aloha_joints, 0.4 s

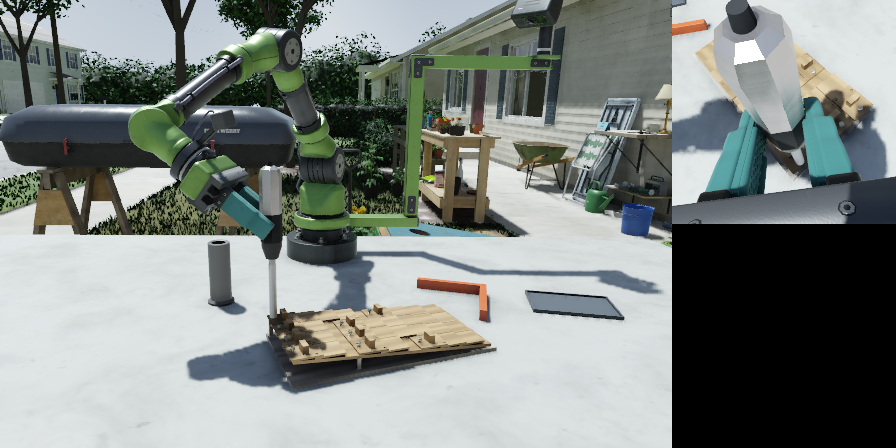R joints 23 36 -12 85 22 107 19, 457 -78 187, 19 78 -60, 97 -24 0, 30. Camera 1157 4 359, -97 2 -24, 2 100 1
[0.393, 0.631, -0.206, 1.482, 0.381, 1.860, 0.339, 0.32]

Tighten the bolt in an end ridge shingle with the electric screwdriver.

[0.393, 0.636, -0.206, 1.489, 0.389, 1.845, 0.334, 0.01]
